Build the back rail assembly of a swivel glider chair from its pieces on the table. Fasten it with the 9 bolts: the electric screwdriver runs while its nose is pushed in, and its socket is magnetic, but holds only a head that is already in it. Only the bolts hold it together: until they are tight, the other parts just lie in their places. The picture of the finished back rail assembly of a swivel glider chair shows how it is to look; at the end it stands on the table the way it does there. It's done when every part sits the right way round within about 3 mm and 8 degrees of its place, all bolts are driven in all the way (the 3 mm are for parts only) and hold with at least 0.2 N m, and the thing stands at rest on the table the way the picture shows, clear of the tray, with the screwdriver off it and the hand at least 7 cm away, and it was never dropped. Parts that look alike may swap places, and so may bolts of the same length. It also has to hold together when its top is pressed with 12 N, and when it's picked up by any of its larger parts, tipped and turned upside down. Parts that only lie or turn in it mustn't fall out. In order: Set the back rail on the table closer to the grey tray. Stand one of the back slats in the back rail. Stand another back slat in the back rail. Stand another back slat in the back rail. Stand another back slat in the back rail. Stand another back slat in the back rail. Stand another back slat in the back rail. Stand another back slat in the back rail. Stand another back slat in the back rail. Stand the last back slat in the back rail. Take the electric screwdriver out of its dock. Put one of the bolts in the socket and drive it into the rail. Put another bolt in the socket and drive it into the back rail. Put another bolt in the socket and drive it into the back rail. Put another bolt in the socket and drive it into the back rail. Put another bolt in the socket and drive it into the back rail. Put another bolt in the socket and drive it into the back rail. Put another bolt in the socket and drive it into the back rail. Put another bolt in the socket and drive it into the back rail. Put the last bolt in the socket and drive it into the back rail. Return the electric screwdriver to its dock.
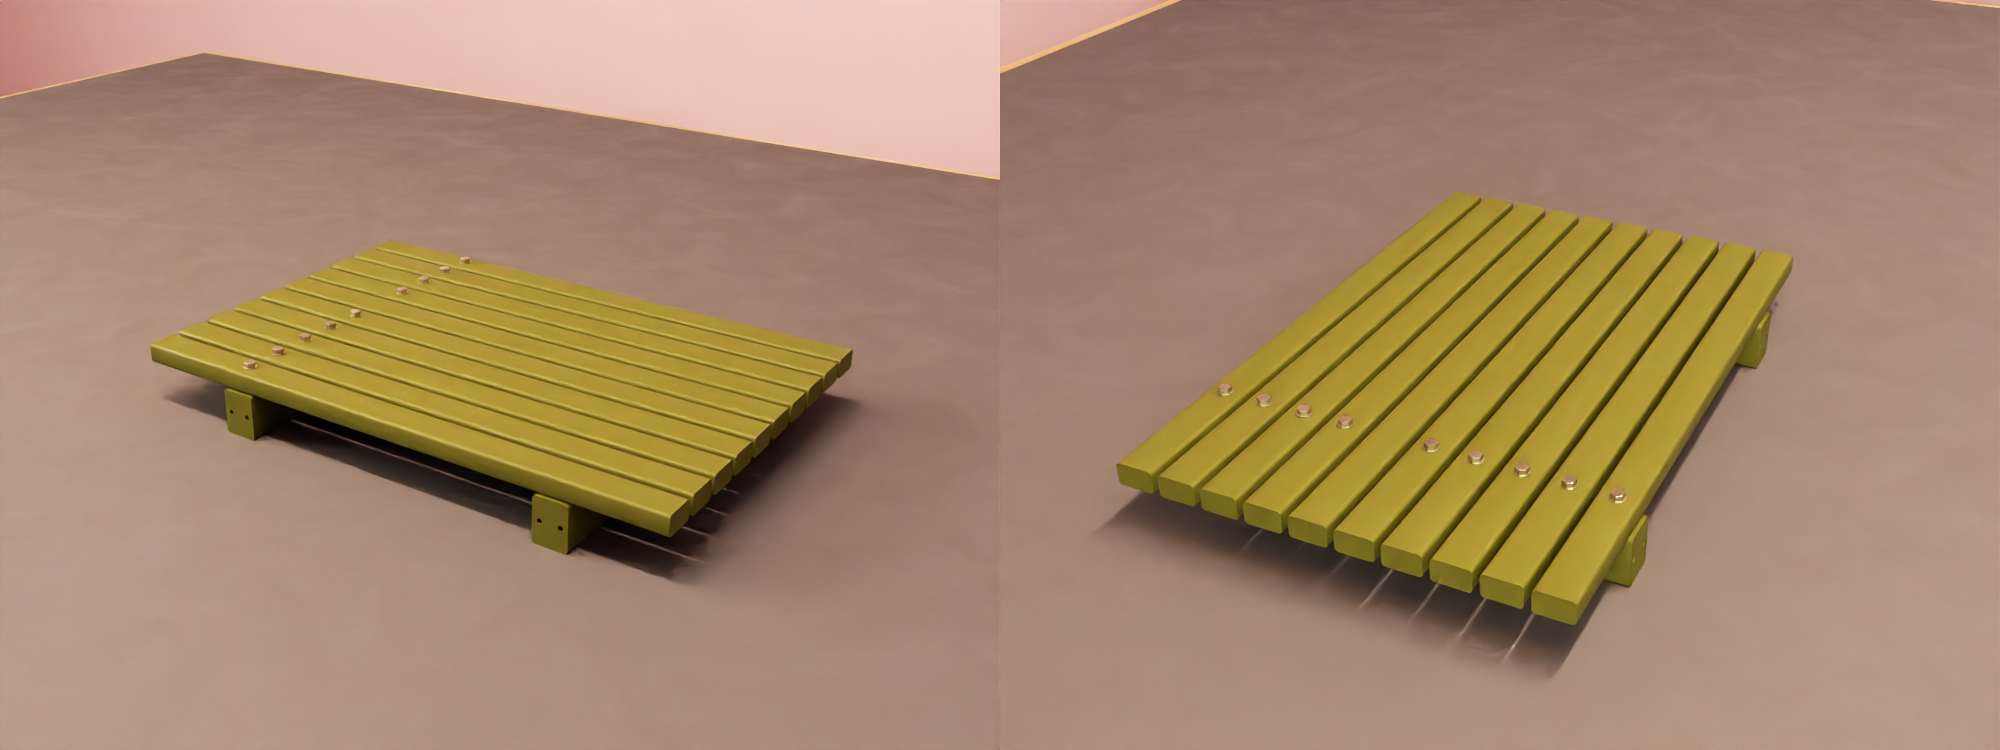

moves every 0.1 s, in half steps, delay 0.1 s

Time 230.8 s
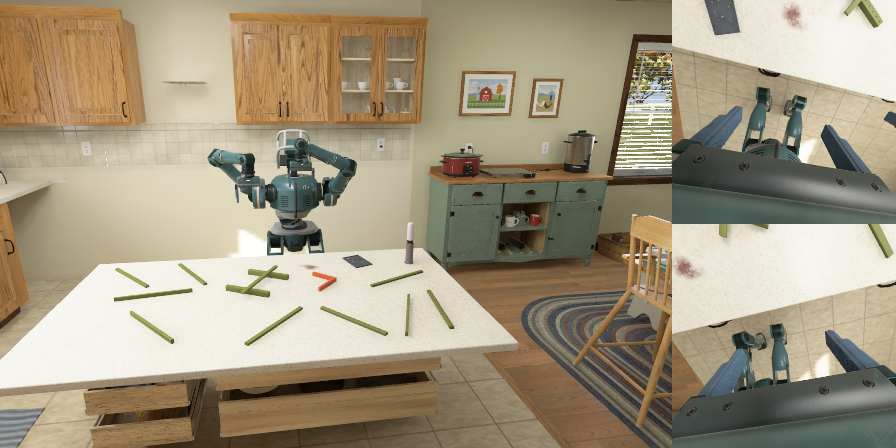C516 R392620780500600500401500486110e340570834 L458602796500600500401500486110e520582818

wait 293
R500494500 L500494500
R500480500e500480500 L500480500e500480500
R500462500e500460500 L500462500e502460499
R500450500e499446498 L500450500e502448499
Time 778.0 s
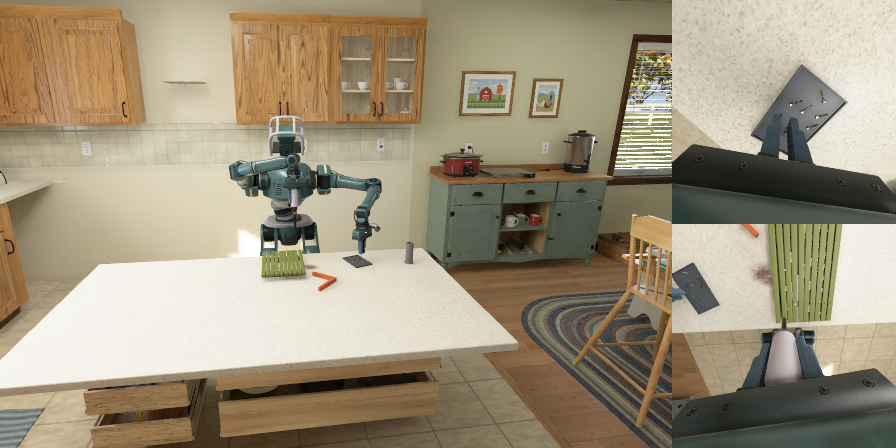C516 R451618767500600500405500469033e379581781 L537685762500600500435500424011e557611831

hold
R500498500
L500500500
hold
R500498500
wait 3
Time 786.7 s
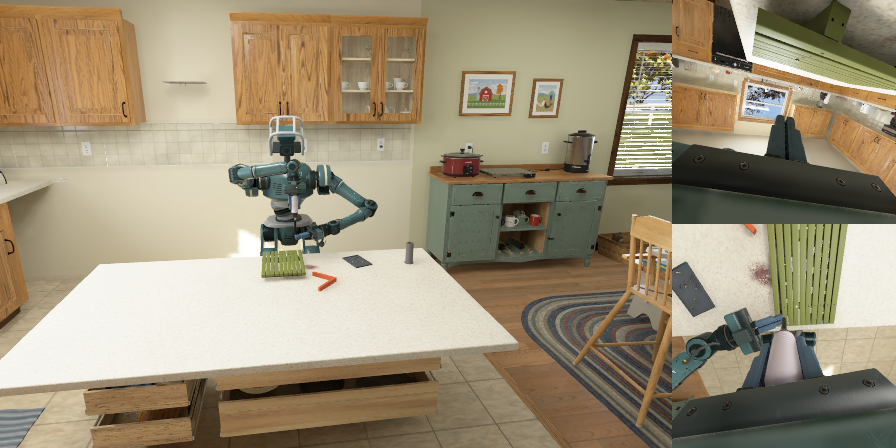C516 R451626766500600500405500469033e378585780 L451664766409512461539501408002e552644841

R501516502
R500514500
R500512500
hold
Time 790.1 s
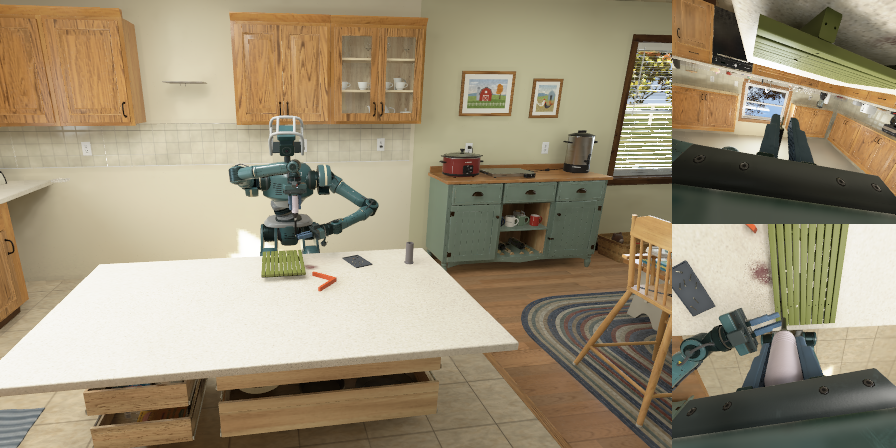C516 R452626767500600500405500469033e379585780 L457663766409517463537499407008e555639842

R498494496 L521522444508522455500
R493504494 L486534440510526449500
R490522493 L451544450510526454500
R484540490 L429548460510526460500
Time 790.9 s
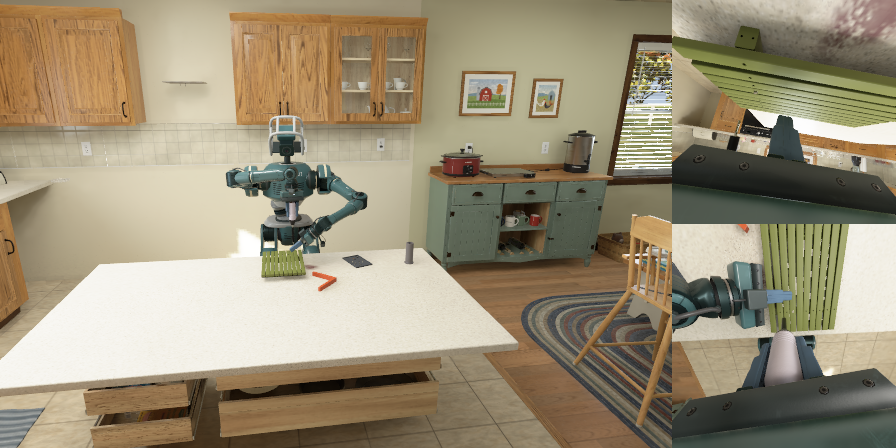C516 R447637763500600500405500469033e374591778 L444677749423564497503500400000e530625806

R496532495 L491530495
R499524498 L499526498
R500518500 L500518500500500500500
L500508500
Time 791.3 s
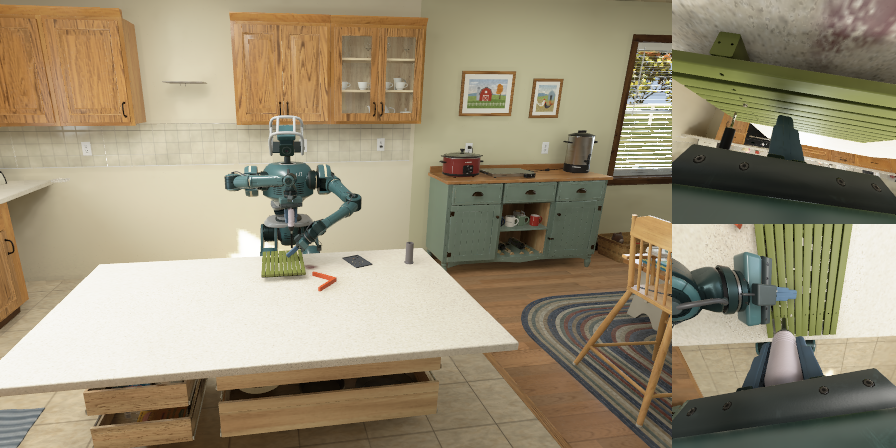C516 R447644762500600500405500469033e373594777 L442683748426567500500500400000e527627805

hold
R501498502
hold
hold
R500498500
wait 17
R500500500
R498504501
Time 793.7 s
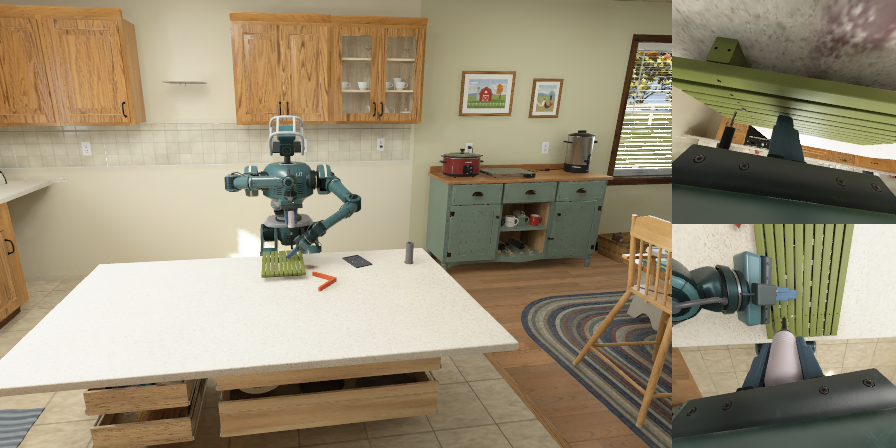C516 R447644762500600500405500469033e373595777 L442684748426567500500500400000e527628805

R499508503
R498508501
R498506501
R498506501
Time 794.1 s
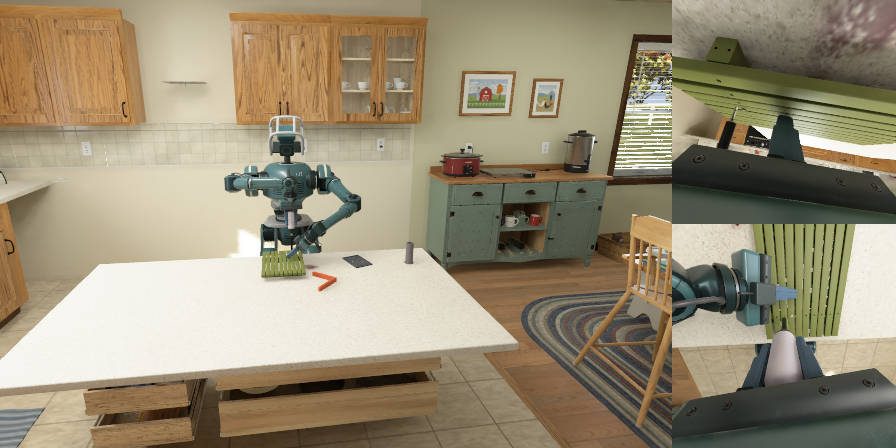C516 R446646763500600500405500469033e372596777 L442684748426567500500500400000e527628805

R500506500
R500504500
R500498500
hold
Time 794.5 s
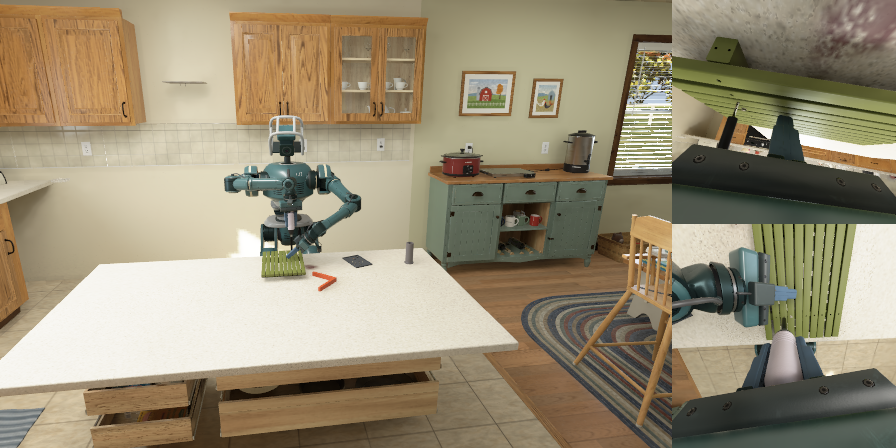C516 R446647763500600500405500469033e372596777 L442684748426567500500500400000e527628805

hold
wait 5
R501500497
hold
R503500501
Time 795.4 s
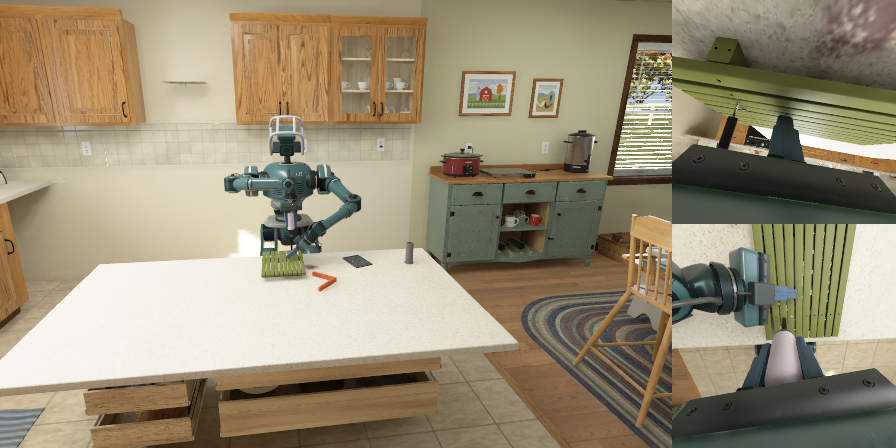C516 R446647762500600500405500469033e372596777 L442684748426567500500500400000e527628805

R502498504
R497498503
R495498502
R493498499
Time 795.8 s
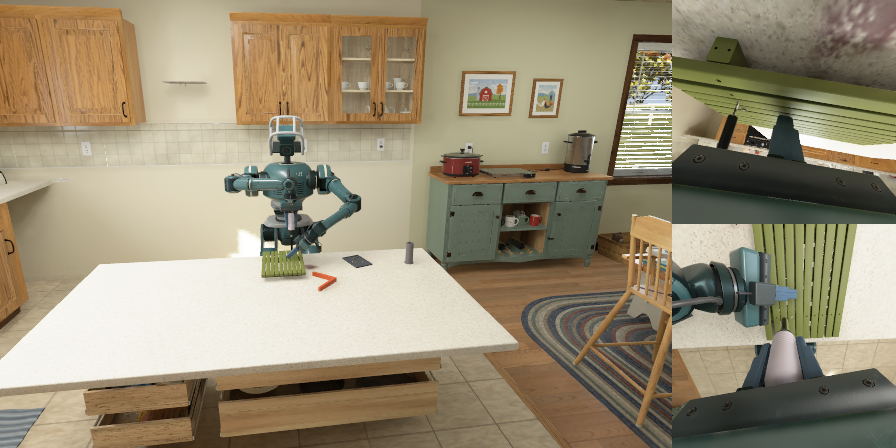C516 R446647763500600499405500469033e372596777 L442684748426567500500500400000e527628805

hold
R498498496
R501498497
R503498501499500503500
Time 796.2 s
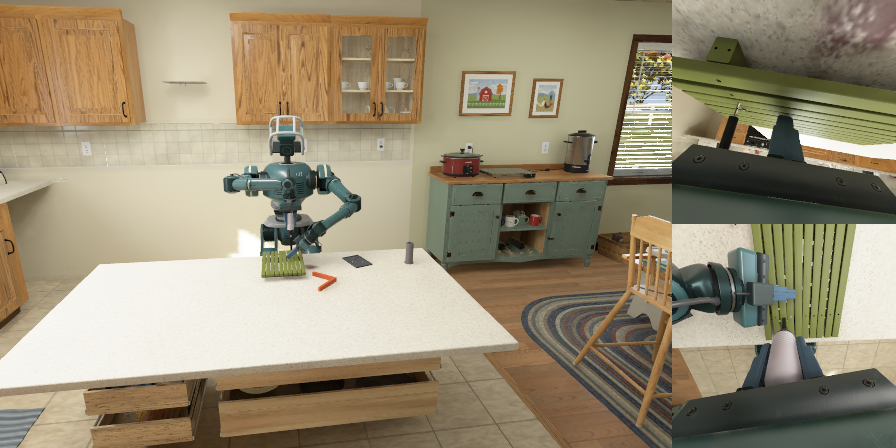C516 R446647762500600500405500469033e372596777 L442684748426567500500500400000e527628805

hold
hold
hold
hold
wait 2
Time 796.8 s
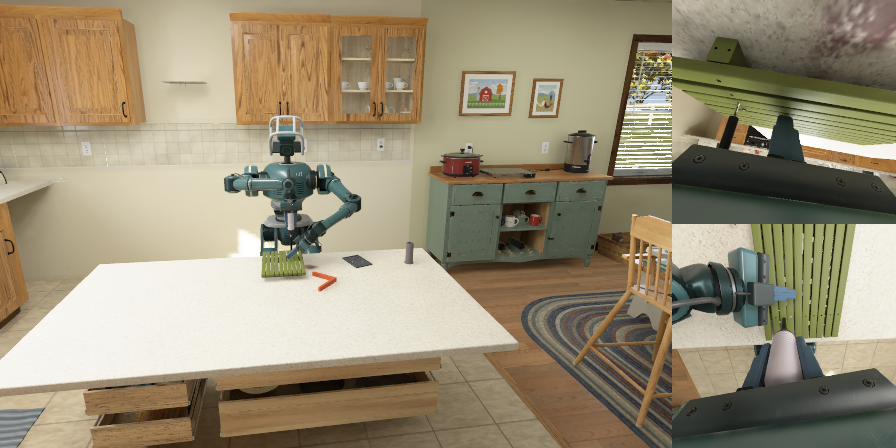C516 R446647763500600500405499469033e372596777 L442684748426567500500500400000e527628805

R500500500
R500504500
R503506501
R503506501
R503504501
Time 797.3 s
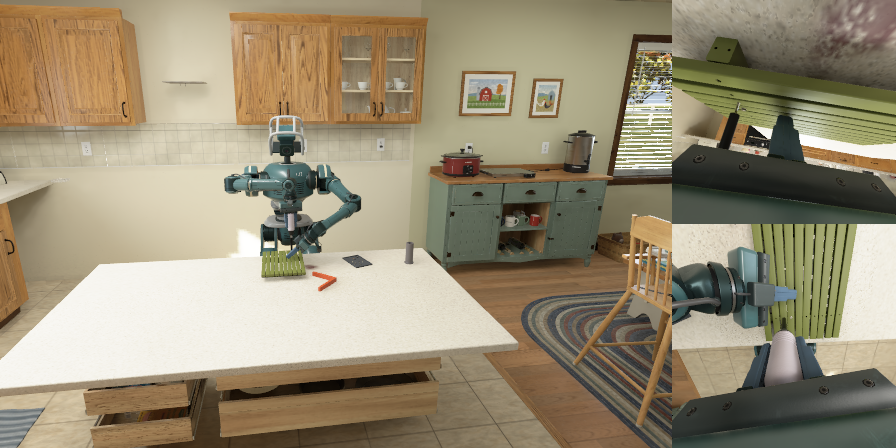C516 R446649763500600499405499469033e372597777 L442684748426567500500500400000e527628805

R502502499
R503502501
R501504502
hold
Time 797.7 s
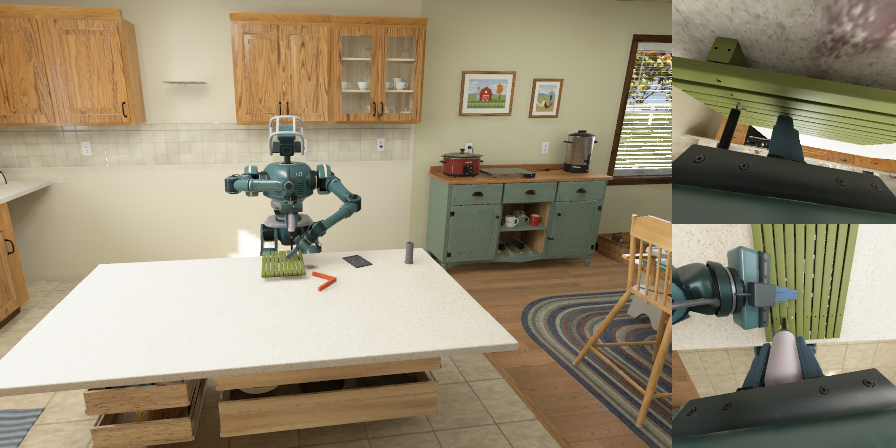C516 R447650763499600499405499469033e373597777 L442684748426567500500500400000e527628805

R498502501
R498502501
R500498500
hold
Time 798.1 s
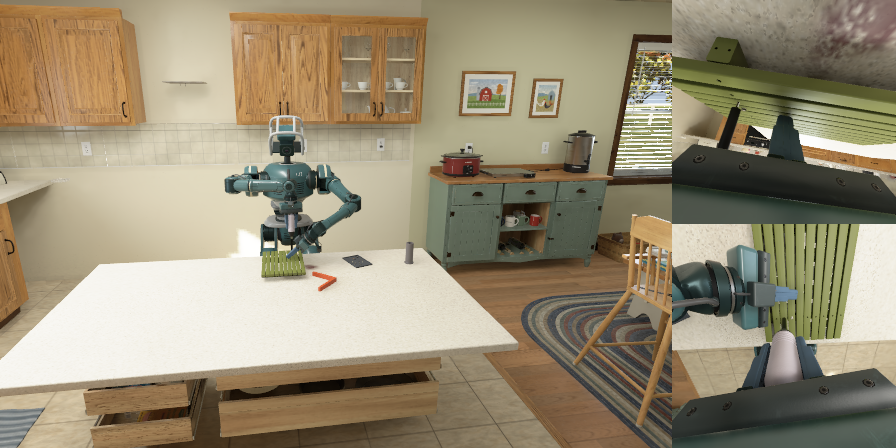C516 R447650763499600499405499469033e373597777 L442684748426567500500500400000e527628805

R500498500
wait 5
R501500497
R504500498
R504502500
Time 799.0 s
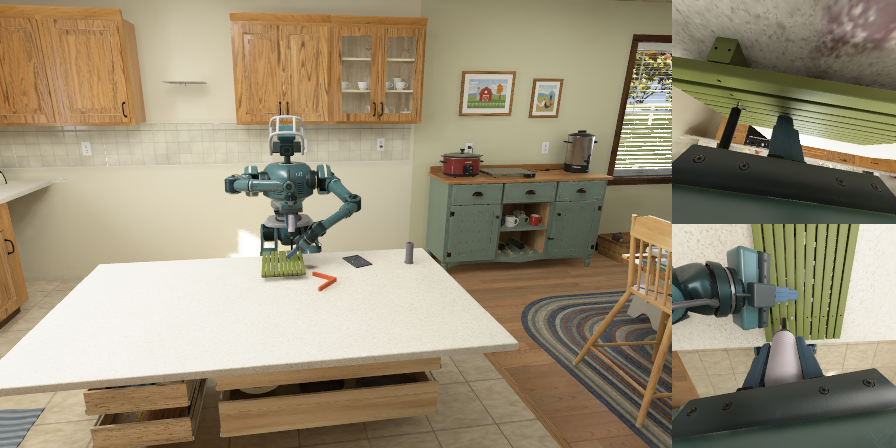C516 R447650762499600500405499469033e373597777 L442684748426567500500500400000e527628805

R502500504499500498500
R498500505
R496498502
R496498500
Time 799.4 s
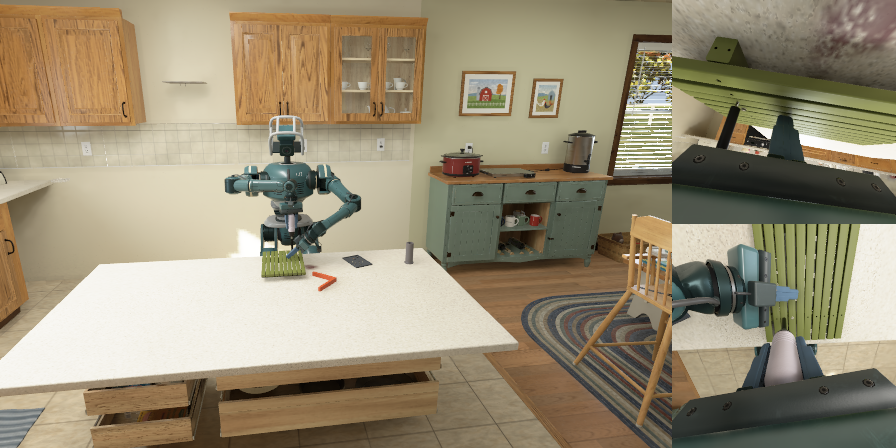C516 R447650763500600499405500469033e372597777 L442684748426567500500500400000e527628805

R497498497
R498498496
R501498497
R503498501
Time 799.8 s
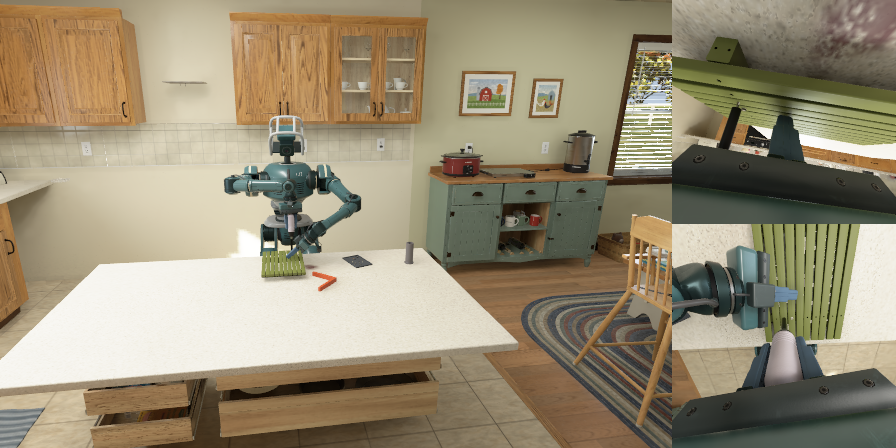C516 R447650763500600500405500469033e372598777 L442684748426567500500500400000e527628805

hold
hold
hold
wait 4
R498498496
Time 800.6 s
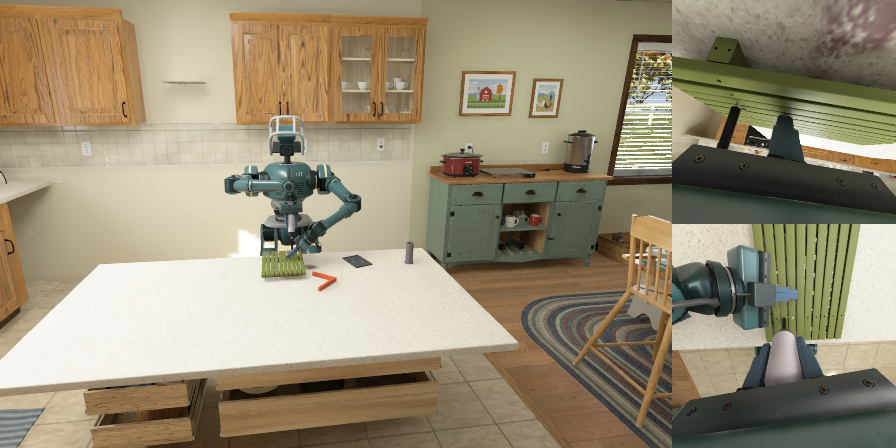C516 R447650763500600500405500469033e372597777 L442684748426567500500500400000e527628805

R497498497
R496500500
R497502503
R500502504
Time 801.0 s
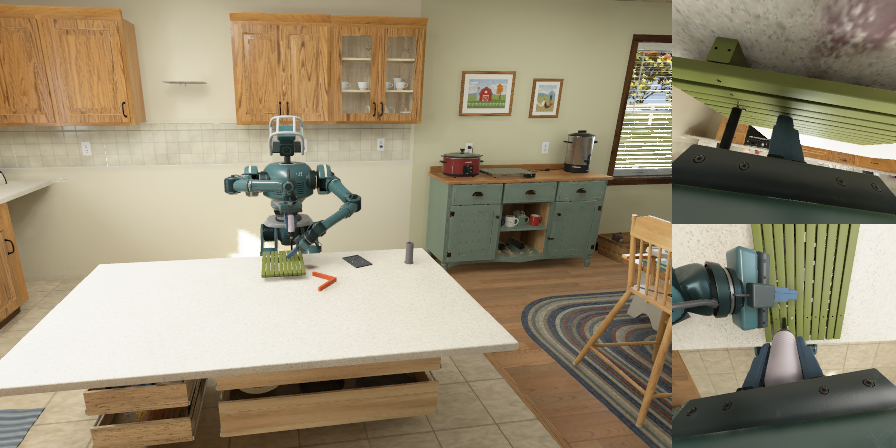C516 R446650763501600500405500469033e372598777 L442684748426567500500500400000e527628805

R504500505
R510500502
R509500500
R504500498
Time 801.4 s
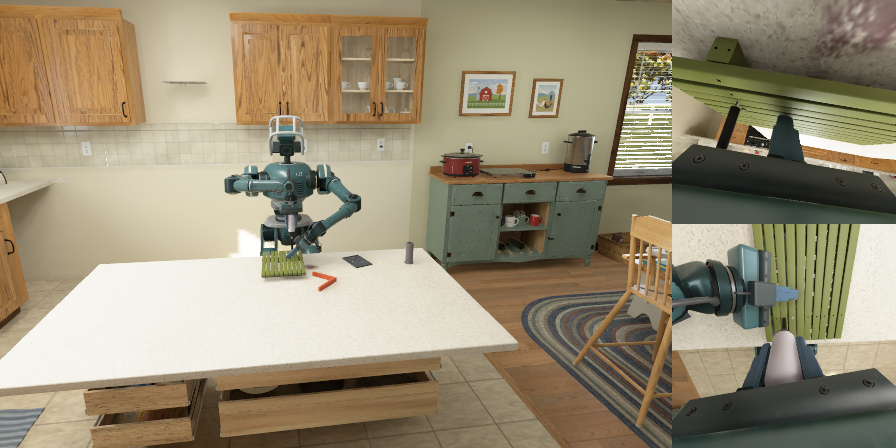C516 R447650763499600499405499469033e373597777 L442684748426567500500500400000e527628805

R499500498
R496500500
R496500500
hold
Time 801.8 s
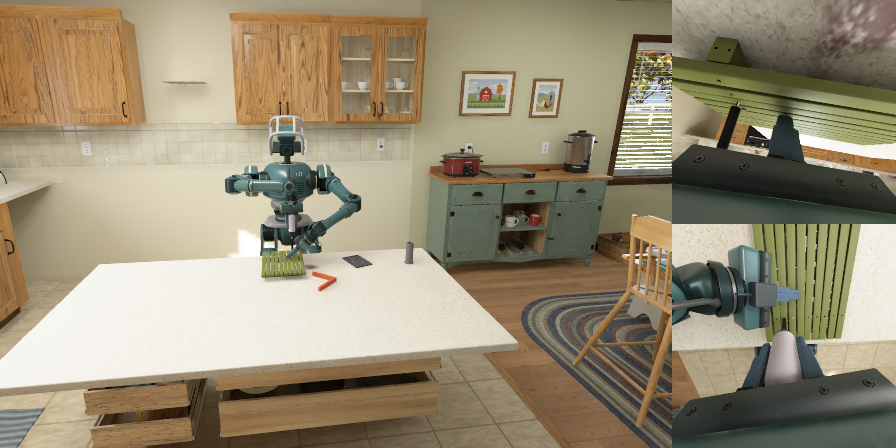C516 R447650763500600499405500469033e373597777 L442684748426567500500500400000e527628805

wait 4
R500502500
R500504500
R500506500
R500508500
R500508500
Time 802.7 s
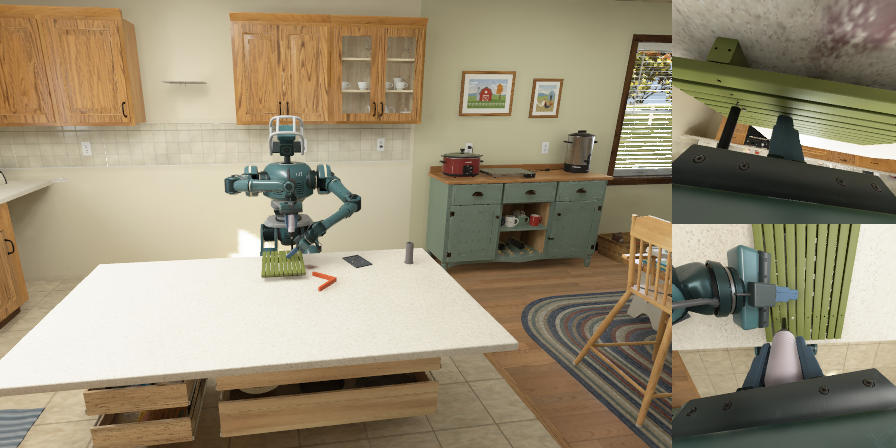C516 R447650763500600499405500469033e372598777 L442684748426567500500500400000e527628805

R500508500
R500508500
R500508500
hold
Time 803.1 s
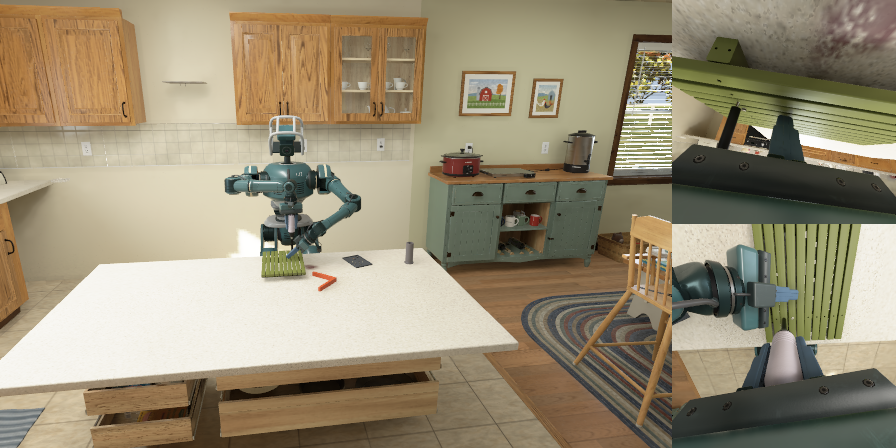C516 R447651763500600499405500469033e372598777 L442684748426567500500500400000e527628805

R500508500
hold
R500510500
hold
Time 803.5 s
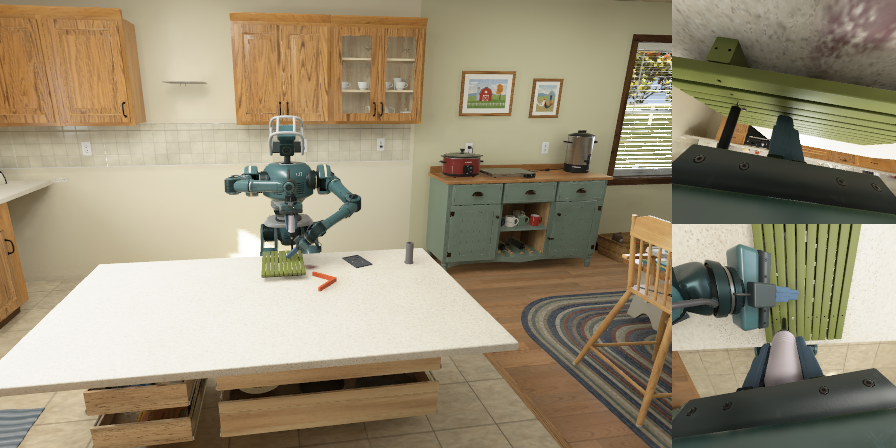C516 R447651763500600499405500469033e373598777 L442684748426567500500500400000e527628805

hold
hold
hold
hold
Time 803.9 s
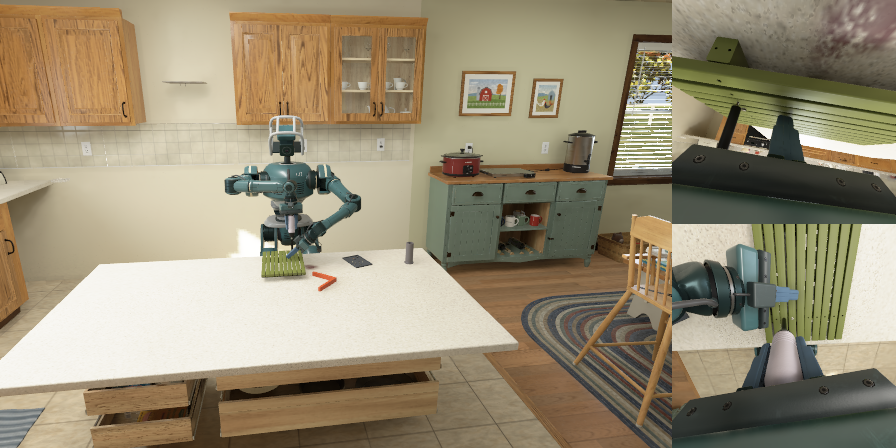C516 R447651763500600499405500469033e373598777 L442684748426567500500500400000e527628805

hold
R500508500
hold
hold
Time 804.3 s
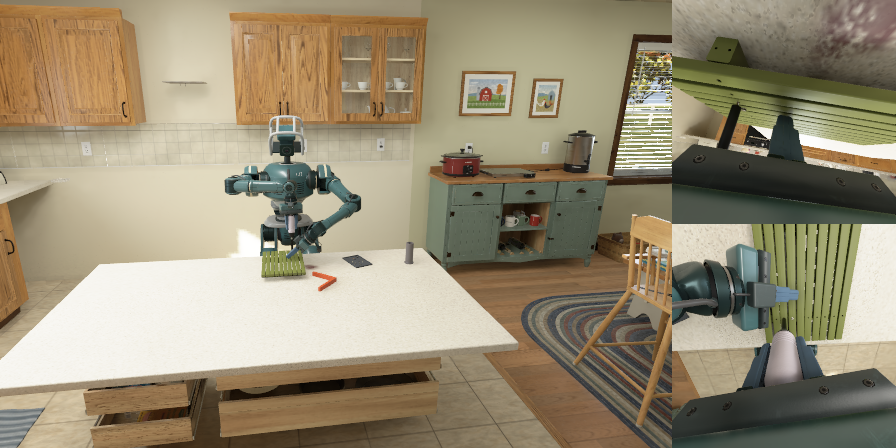C516 R447651763500600499405500469033e373598777 L442684748426567500500500400000e527628805

hold
hold
Re501532497
R500508500
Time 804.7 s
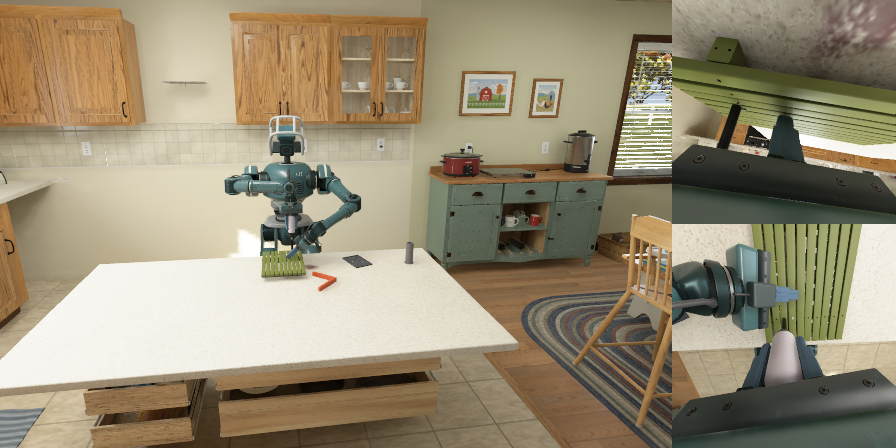C516 R447651763500600499405500469033e373600777 L442684748426567500500500400000e527628805

hold
R500508500
hold
hold
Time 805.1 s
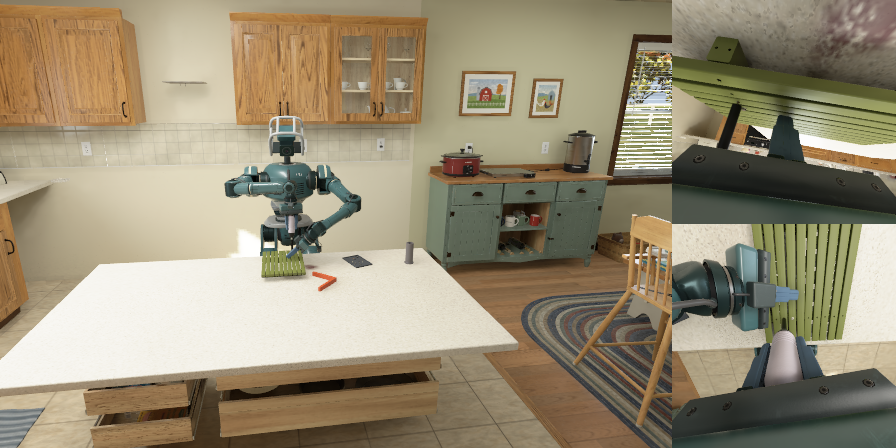C516 R447651763500600499405500469033e373602777 L442684748426567500500500400000e527628805

hold
R500510500
hold
hold
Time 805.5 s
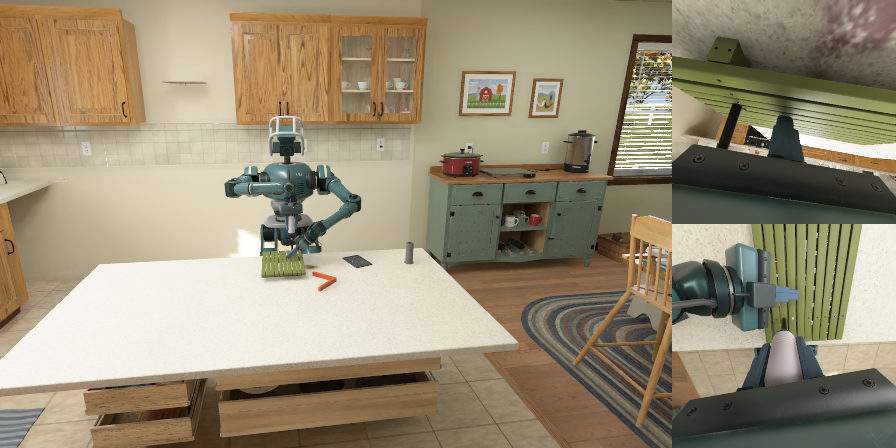C516 R447652763500600499405500469033e373602777 L442684748426567500500500400000e527628805

hold
hold
hold
hold
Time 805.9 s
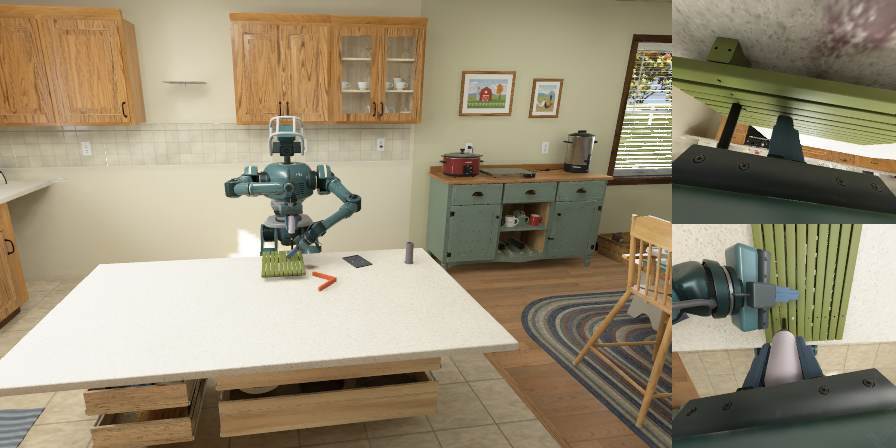C516 R447652763500600499405500469033e373602777 L442684748426567500500500400000e527628805

hold
R500510500
hold
hold
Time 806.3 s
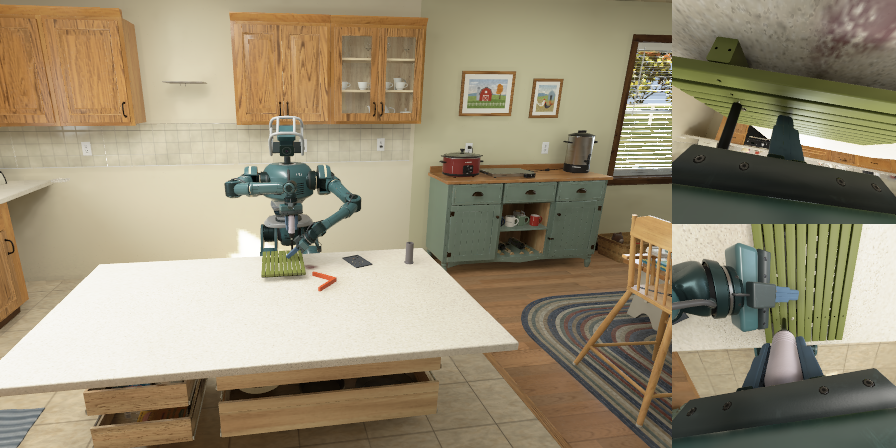C516 R447652763500600499405500469033e373602777 L442684748426567500500500400000e527628805

hold
hold
hold
hold
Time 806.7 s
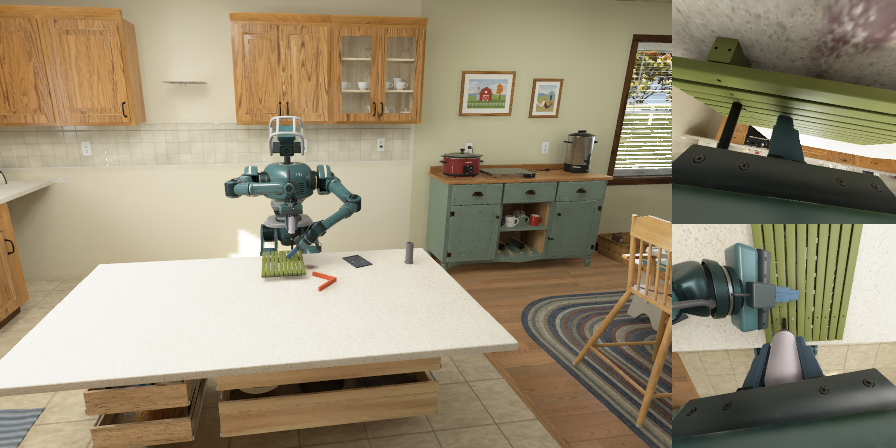C516 R447652763500600499405500469033e373602777 L442684748426567500500500400000e527628805

R500510500
hold
hold
hold
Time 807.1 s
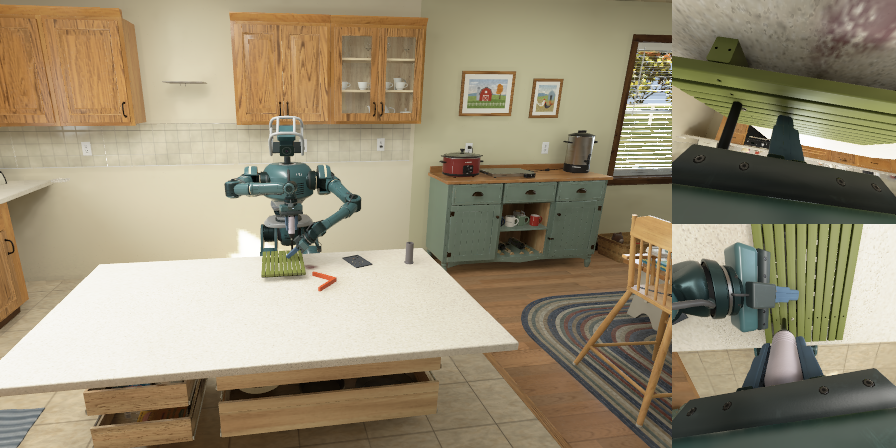C516 R447652763500600499405500469033e373602777 L442684748426567500500500400000e527628805

hold
hold
hold
hold
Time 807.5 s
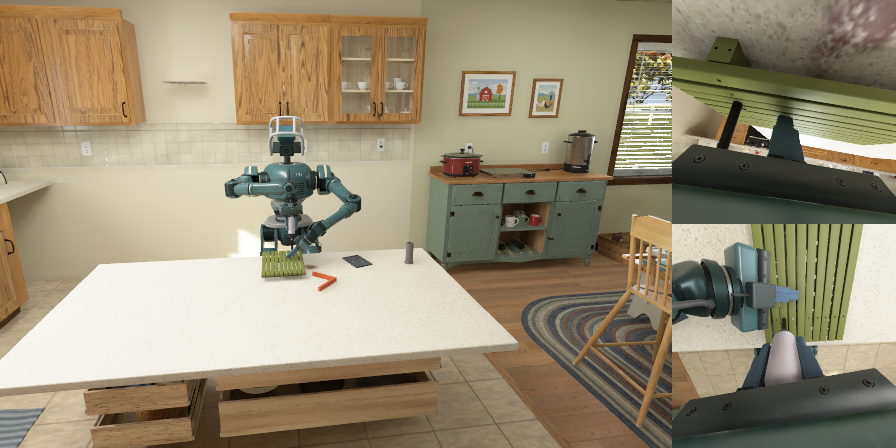C516 R447652763500600499405500469033e373602777 L442684748426567500500500400000e527628805

R500510500
hold
R500508500
hold
